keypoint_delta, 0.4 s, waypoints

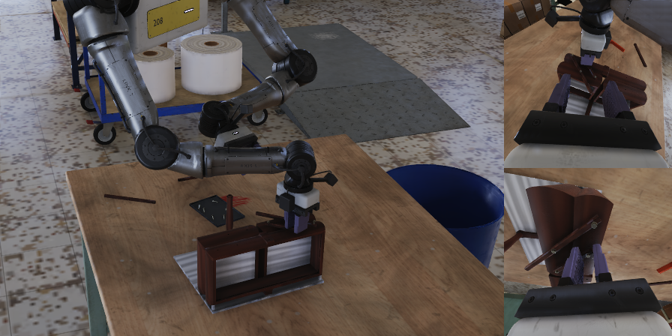R 129 995 1615, 0 100 0, 71 0 -71, 19. L 23 899 1743, 60 36 -71, -76 0 -65, 54. Base. Camera 1174, 1 46 89, 100 -2 0

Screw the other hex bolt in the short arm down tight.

R500499501500501466503501532 L500500500 B500500500
